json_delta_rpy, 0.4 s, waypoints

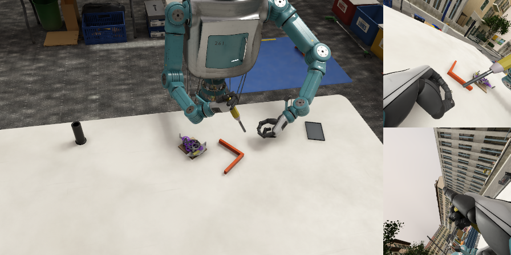R 504 -53 1033, -35 80 48, 93 26 25, 0, tips 67 94 80, 22 37 67, 5 33 57. L 537 51 816, -38 -85 -37, -92 28 29, 0, tips 18 -39 106, 19 -51 108, 7 -45 63. Base. Camera 1457 -477 1876, -67 16 -72, 20 98 4

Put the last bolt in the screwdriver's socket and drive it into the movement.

{"right": {"position": {"x": -0.2, "y": -0.1, "z": 0.6}, "rotation": {"roll": -0.2, "pitch": -0.2, "yaw": 0.0}, "thumb": {"thumb_x": -3.0, "thumb_y": 1.8, "thumb_z": 0.4}, "index": {"index_x": 0.4, "index_y": 2.4, "index_z": -6.8}, "middle": {"middle_x": -0.3, "middle_y": 4.6, "middle_z": -1.8}}, "left": {"position": {"x": 0.4, "y": -43.0, "z": -11.3}, "rotation": {"roll": -4.2, "pitch": 2.5, "yaw": -0.3}, "thumb": {"thumb_x": 3.1, "thumb_y": -19.1, "thumb_z": -13.6}, "index": {"index_x": 4.5, "index_y": 17.4, "index_z": -14.6}, "middle": {"middle_x": 0.0, "middle_y": -0.1, "middle_z": 0.0}}, "base": {"forward": -0.1, "left": -0.1, "turn_left": 0.0}}
